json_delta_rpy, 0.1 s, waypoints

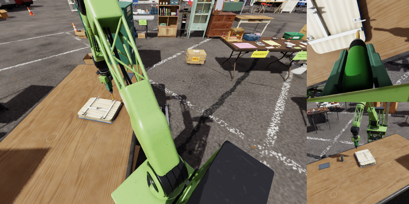R 787 -130 195, 0 0 -100, 56 -83 0, 33. Base. Camera -1 138 790, 51 -49 -71, -70 -72 0

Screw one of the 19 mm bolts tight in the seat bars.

{"arm": {"position": {"x": 0.3, "y": -0.1, "z": -11.0}, "rotation": {"roll": 0.0, "pitch": 0.0, "yaw": 0.6}, "grip": 0.00}, "base": {"forward": 0.0, "left": -0.1, "turn_left": 0.0}}
